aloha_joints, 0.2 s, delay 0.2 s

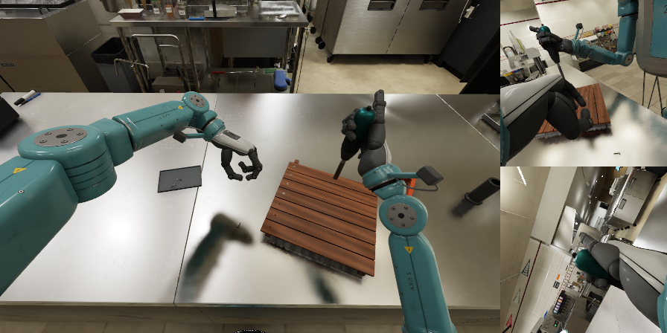R joints 6 10 0 124 -122 18 -115, 516 -176 350, 47 78 41, 86 -51 -2, 0, tips 66 96 78, 20 29 80, 5 25 66. L joints 84 9 -94 39 -34 85 110, 483 11 166, -52 -18 -84, 10 96 -27, 0, tips 18 -36 106, 19 -58 108, 6 -43 75. Torso joints 298. Base. Head 0 48. Camera 151 0 592, 67 0 -74, 0 -100 0
[1.469, 0.149, -1.646, 0.674, -0.590, 1.480, 1.921, 0.00, 0.018, -0.036, 0.106, 0.019, -0.058, 0.108, 0.006, -0.043, 0.075, 0.097, 0.174, 0.001, 2.161, -2.130, 0.309, -2.005, 0.00, 0.066, 0.096, 0.078, 0.020, 0.029, 0.080, 0.005, 0.025, 0.066, 0.298, 0.000, 0.000, 0.000, -0.001, 0.839]

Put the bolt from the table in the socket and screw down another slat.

[1.464, 0.141, -1.797, 0.788, -0.691, 1.352, 1.721, 0.00, 0.017, -0.036, 0.106, 0.018, -0.058, 0.107, 0.006, -0.043, 0.075, 0.097, 0.173, 0.003, 2.165, -2.143, 0.317, -1.997, 0.00, 0.065, 0.096, 0.080, 0.021, 0.029, 0.069, 0.005, 0.029, 0.060, 0.299, 0.000, 0.000, 0.000, -0.001, 0.838]
